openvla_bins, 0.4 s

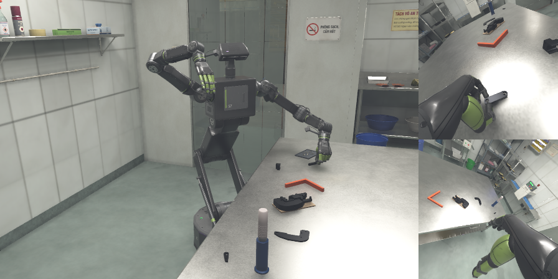R -6 -245 1719, 2 95 30, 39 27 -88, 96, tips 15 -12 123, 21 106 124, 4 106 125, -13 107 122, -28 104 102. L 617 141 1996, -18 93 31, 7 -30 95, 4, tips 18 -34 106, 18 -60 107, 7 -45 63, -10 -43 56, -22 -42 51. Base. Camera 749, -2 -95 -30

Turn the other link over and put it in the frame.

128 128 128 128 128 128 255 128 128 128 128 128 128 128 128 128 128 128 128 128 128 128 124 120 126 123 142 80 0 128 128 128 128 128 128 128 128 128 128 128 128 128 128 128 128 128 128
